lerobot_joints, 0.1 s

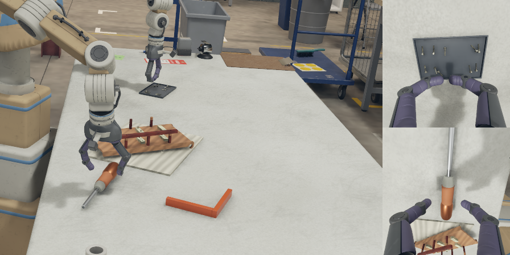R joints 84 28 -136 27 -50 52 -73, 492 -427 55, 0 25 -97, -100 -3 -1, 60, tips 0 -39 146, 0 38 146. L joints 91 55 -122 97 -58 -4 -144, 353 409 30, 0 1 -100, -7 -100 -1, 9, tips 0 13 130, 0 -12 130. Torso joints 508. Base. Camera 999 -1784 739, -20 91 -36, 96 25 9
{"right_j1.pos": 84.4, "right_j2.pos": 27.7, "right_j3.pos": -135.8, "right_j4.pos": 27.4, "right_j5.pos": -49.9, "right_j6.pos": 51.8, "right_j7.pos": -72.8, "right_grip.pos": 48, "right_thumb_x.pos": 0.0, "right_thumb_y.pos": -38.7, "right_thumb_z.pos": 145.6, "right_index_x.pos": 0.0, "right_index_y.pos": 37.9, "right_index_z.pos": 146.3, "left_j1.pos": 91.0, "left_j2.pos": 54.8, "left_j3.pos": -122.5, "left_j4.pos": 96.7, "left_j5.pos": -57.6, "left_j6.pos": -3.9, "left_j7.pos": -143.5, "left_grip.pos": 7, "left_thumb_x.pos": 0.0, "left_thumb_y.pos": 12.9, "left_thumb_z.pos": 129.9, "left_index_x.pos": 0.0, "left_index_y.pos": -12.3, "left_index_z.pos": 130.3, "t1.pos": 507.9, "forward.pos": 0.0, "left.pos": 0.0, "turn_left.pos": 0.0}

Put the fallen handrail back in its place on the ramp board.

{"right_j1.pos": 92.6, "right_j2.pos": 32.1, "right_j3.pos": -123.1, "right_j4.pos": 44.1, "right_j5.pos": -65.2, "right_j6.pos": 28.6, "right_j7.pos": -73.4, "right_grip.pos": 49, "right_thumb_x.pos": 0.0, "right_thumb_y.pos": -40.0, "right_thumb_z.pos": 145.6, "right_index_x.pos": 0.0, "right_index_y.pos": 38.6, "right_index_z.pos": 146.3, "left_j1.pos": 91.0, "left_j2.pos": 54.9, "left_j3.pos": -122.5, "left_j4.pos": 96.7, "left_j5.pos": -57.6, "left_j6.pos": -3.9, "left_j7.pos": -143.5, "left_grip.pos": 7, "left_thumb_x.pos": 0.0, "left_thumb_y.pos": 12.9, "left_thumb_z.pos": 129.7, "left_index_x.pos": 0.0, "left_index_y.pos": -12.6, "left_index_z.pos": 130.4, "t1.pos": 508.0, "forward.pos": -0.1, "left.pos": 0.2, "turn_left.pos": 0.0}
